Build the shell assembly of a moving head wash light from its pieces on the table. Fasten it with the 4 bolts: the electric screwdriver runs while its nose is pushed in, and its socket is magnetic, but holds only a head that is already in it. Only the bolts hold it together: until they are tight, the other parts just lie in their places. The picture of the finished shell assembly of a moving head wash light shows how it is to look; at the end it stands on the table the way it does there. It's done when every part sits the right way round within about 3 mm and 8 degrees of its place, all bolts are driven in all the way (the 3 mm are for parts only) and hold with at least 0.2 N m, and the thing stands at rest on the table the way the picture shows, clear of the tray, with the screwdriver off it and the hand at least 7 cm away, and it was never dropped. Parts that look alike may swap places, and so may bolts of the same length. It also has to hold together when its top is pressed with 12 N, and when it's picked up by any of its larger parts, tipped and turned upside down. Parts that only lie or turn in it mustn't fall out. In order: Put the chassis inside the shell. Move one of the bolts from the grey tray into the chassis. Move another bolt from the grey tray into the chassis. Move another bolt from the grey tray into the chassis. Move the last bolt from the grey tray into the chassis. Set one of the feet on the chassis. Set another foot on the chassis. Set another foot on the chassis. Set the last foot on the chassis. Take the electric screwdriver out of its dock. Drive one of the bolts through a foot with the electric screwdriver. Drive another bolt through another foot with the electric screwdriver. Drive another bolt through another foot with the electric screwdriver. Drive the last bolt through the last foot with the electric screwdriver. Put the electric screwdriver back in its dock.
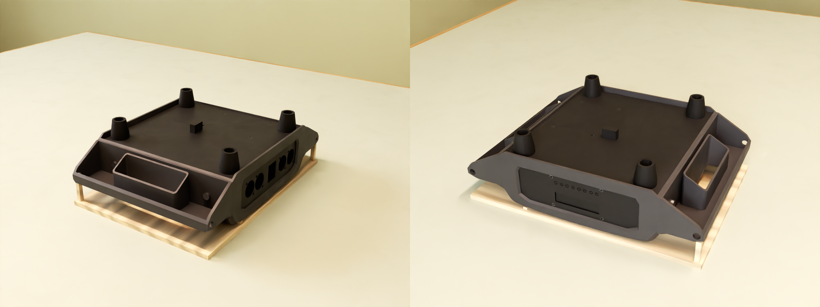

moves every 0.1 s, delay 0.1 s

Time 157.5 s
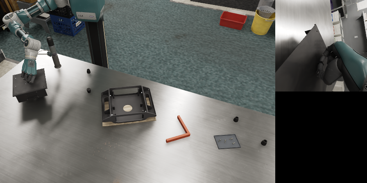C545 R340729497457586475541494409000t518536607i519554608m506545562r490543556l478542551e297686594

R500469501e498485498
R501469500
R502470500
R503475500
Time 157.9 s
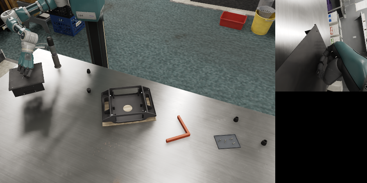C545 R339717496457586475541494409000t518536607i519554608m506545562r490543556l478542551e296681593

R502479501
R501486502
R501490502
hold
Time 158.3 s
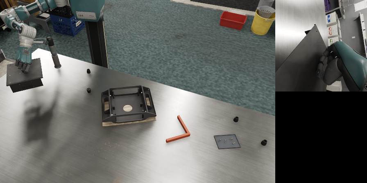C545 R340709496457586475541494409000t518536607i519554608m506545562r490543556l478542551e296678592

hold
hold
hold
hold
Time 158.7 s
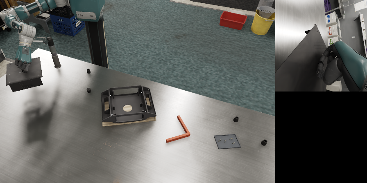C545 R340709496457586475541494409000t518536607i519554608m506545562r490543556l478542551e296678592

hold
hold
hold
R500497502 B500501500
B501502500
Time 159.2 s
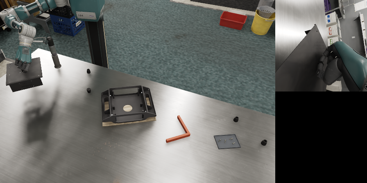C545 R340709496457586475541494409000t518536607i519554608m506545562r490543556l478542551e296678592

R499497502 B501504499
R499498502 B501505499
R497498503 B501506499
R497497504 B502506499
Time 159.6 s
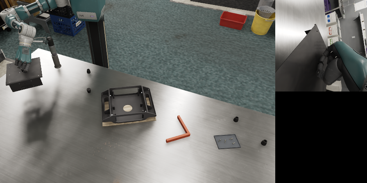C545 R340709496457586475541494409000t518536607i519554608m506545562r490543556l478542551e297678593

R495498503 B502507499
R494498503 B502508498
R494498504500499500500 B502509498
R494497505 B502510498
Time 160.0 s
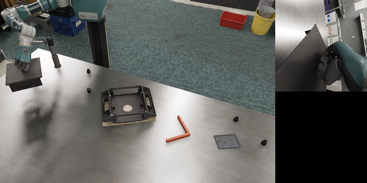C545 R339709496457586475541494409000t518536607i519554608m506545562r490543556l478542551e298677594

R493497505t501516490 B502511498
R492497504 B503512498
R492497505 B503513498
R491498505 B503513498
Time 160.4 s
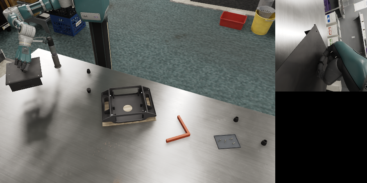C545 R339708496457586475541494409000t518536607i519554608m506545562r490543556l478542551e301677596

R490498505 B503514497
R490497506500499500500 B504515497
R489497506 B504515497
R490497506 B504516497
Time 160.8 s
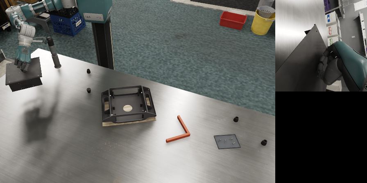C545 R339708497457587475541494409000t518536607i519554608m506545562r490543556l478542551e304676599

R489498506 B504516497
R488498506500499500500 B504517497
R489498506 B504517497
R488498506 B504517497
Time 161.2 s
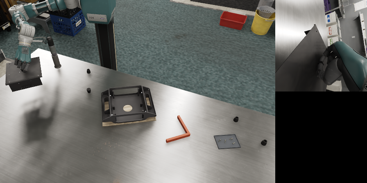C545 R339708497457587475541494409000t518536607i519554608m506545562r490543556l478542551e308676601

R488497506 B504517497
R487497506 B504517497
R488497506500499501500 B504517497
R488498507 B504517497
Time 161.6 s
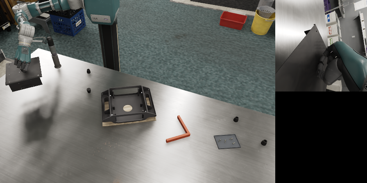C545 R339708497457587475540494409000t518536607i519554608m506545562r490543556l478542551e313675604

R488498506500499500500 B504518497
R488497506 B504518496
R488497506 B504517497
R489498506 B504516497
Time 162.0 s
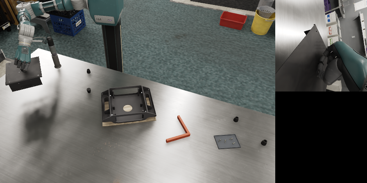C545 R339708497457587475541494409000t518536606i519554608m506545562r490543556l478542551e318674607

R488498507 B504516497
R489498506500499500500 B504516497
R490497506 B504516497
R490498505 B504515497
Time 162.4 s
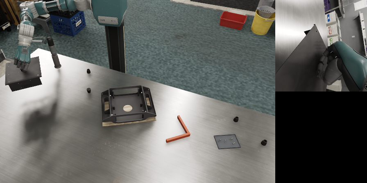C545 R338709497457587475541494409000t518536606i519554608m506545562r490543556l478542551e323673609

R490497505 B504514497
R491497505 B503514498
R491497505500499500500 B503513498
R493497505i503485490 B503512498
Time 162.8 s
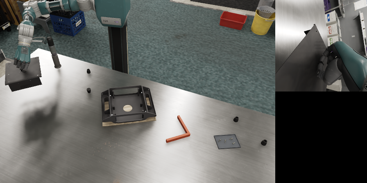C545 R338709497457587475540494409000t518536606i519554608m506545562r490543556l478542551e328672610

R493497505 B503511497
R493498504 B502511498
R494498504 B502510498
R495497504i503485489 B502509499
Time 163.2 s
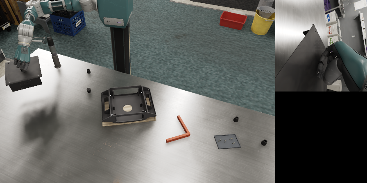C545 R338709497457587475540494409000t518536607i519554609m506545562r490543556l478542551e333671611

R495497504 B502508498
R496498503 B502507499
R498498503 B502506499
R498497502 B501505499
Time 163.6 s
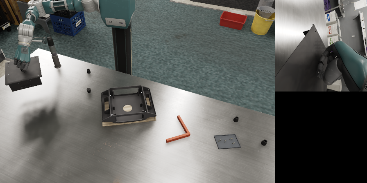C545 R338709497457587475540494409000t518536607i519554609m506545562r490543556l478542551e336671612

R498497502 B501504499
R499497502500499500500
B500501500
hold
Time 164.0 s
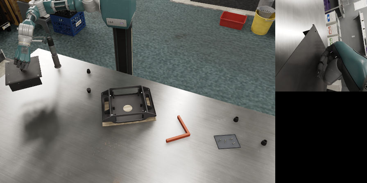C545 R338708497457587475541494409000t518536607i519554609m506545562r490543556l478542551e337671612

hold
hold
hold
hold
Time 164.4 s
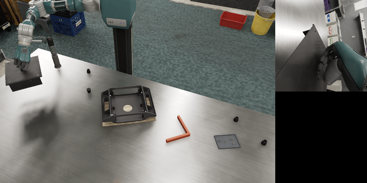C545 R338708497457587475541494409000t518536607i519554609m506545562r490543556l478542551e337671612

hold
hold
hold
hold
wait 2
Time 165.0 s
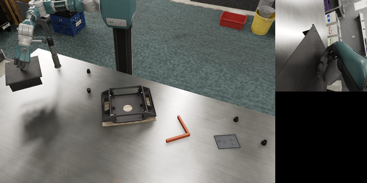C545 R338708497457587475541494409000t517536607i519554609m506545562r490543556l478542551e337671612

hold
Rt502516489 B500502500
B501509499
B503520497
B505531495
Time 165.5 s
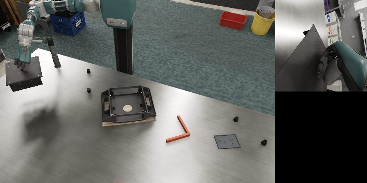C545 R339709497457587475540494409000t518535607i519554609m506545562r490543556l478542551e338671612

B506541494
B507549493
B508556492
B509562491
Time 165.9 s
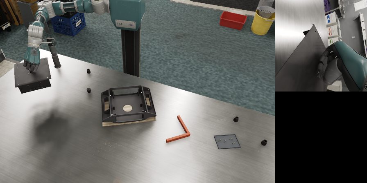C545 R357708492456587476539494408000t518535607i519554609m506545562r490543556l478542551e359671607

B510566491
B510569490
B511569490
B510569490
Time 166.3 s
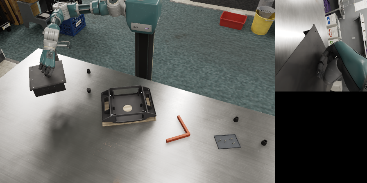C545 R377708486456587477536494407000t518535607i519554609m506545562r490543556l478542551e378671602

B510566491
B509563491
B509557491
B507550492
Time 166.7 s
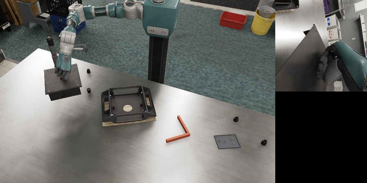C545 R400708479455587478534494406000t518535607i519554609m506545562r490543556l478542551e404671594

B506542494
B505533496
B503523497
B501512498
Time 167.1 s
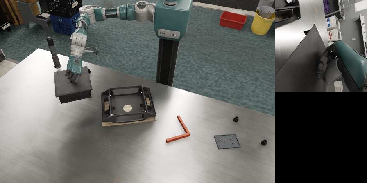C545 R413708474455587479532494405000t518535607i519554609m506545562r490543556l478542551e421671589

B500506499
B501509498
B501519497
B502532495
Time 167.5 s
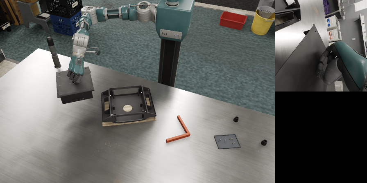C545 R415709474455587479531494405000t518535607i519554609m506545562r490543556l478542551e425671588

B502543494
B503552492
B503558490
B504564489
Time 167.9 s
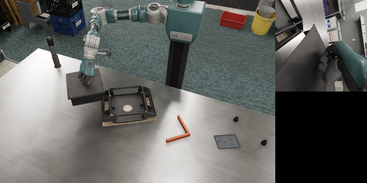C545 R431708470454587480530494405000t518535607i519554609m506545562r490543556l478542551e440671584

B504567489
B504570489
B504570489
B504569489
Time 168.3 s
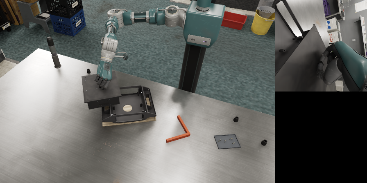C545 R454708464454587482527494404000t518535607i519554609m506545562r490543556l478542551e466671578

B503565490
B503560490
B503554491
B503546492
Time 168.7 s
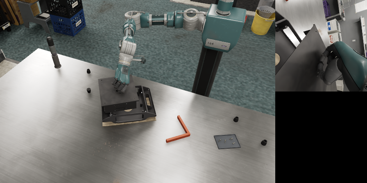C545 R475708458453587483524494403000t518535607i519554609m506545562r490543556l478542551e492671571

B502537494
B501527496
B500516498
hold
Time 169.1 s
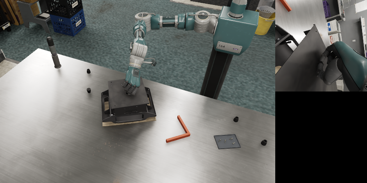C545 R487708454453587484522494403000t518535607i519554609m506545562r490543556l478542551e507671567

hold
hold
hold
hold
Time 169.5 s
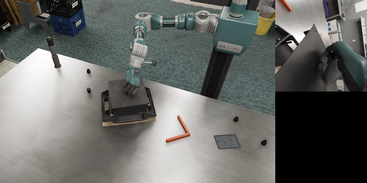C545 R486709454453587484522494403000t518535607i519554609m506545562r490543556l478542551e508671567

hold
hold
hold
hold
hold
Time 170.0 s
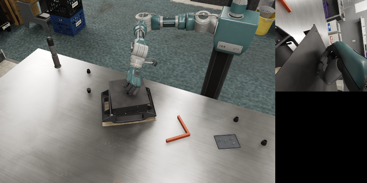C545 R487708454453587484522494403000t518535607i519554609m506545562r490543556l478542551e508671566

hold
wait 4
R501498502
R500498504501501500500
R500499508502501500500
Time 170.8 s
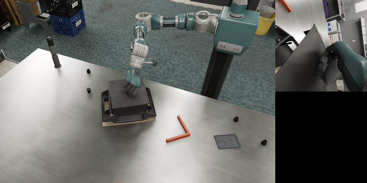C545 R487709454453587484522494403000t518535607i519554609m506545562r490543556l478542551e509671567

R500500511503501500500
R498501513504502500500
R497501513504502499500
R497501512504502499500
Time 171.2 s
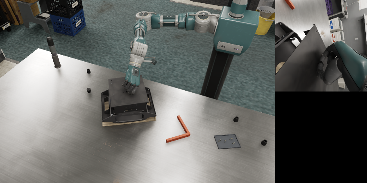C545 R485710459453587489520499402000t518535607i519554609m506545562r490543556l478542551e509670568

R499500509
R501499506502501500500
R502499503
R502498501
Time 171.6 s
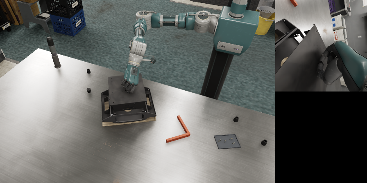C545 R484711462453588493518502402000t518535607i519554609m506545562r490543556l478542551e509670570

hold
hold
Rt501516489
hold
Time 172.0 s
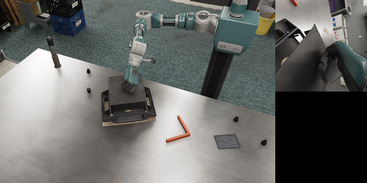C545 R484711462453588493518502402000t518536607i519554609m506545562r490543556l478542551e509670570

hold
hold
hold
hold
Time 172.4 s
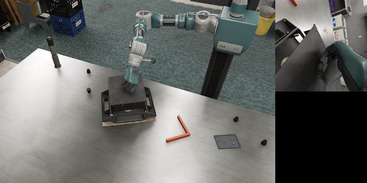C545 R484711462453588493518502402000t518536607i519554609m506545562r490543556l478542551e509670570

hold
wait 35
R502498501
R502500501500500501500
R502502501
